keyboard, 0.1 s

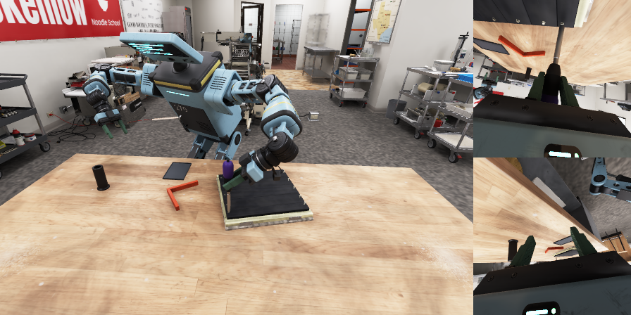R -601 480 1147, 51 79 -35, 56 0 83, 70. L -22 436 647, -77 64 6, -7 0 -100, 29. Base. Camera 594, 0 47 88, 100 -1 0

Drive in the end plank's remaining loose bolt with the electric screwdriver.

L> d6 r5 w1 q1 x29
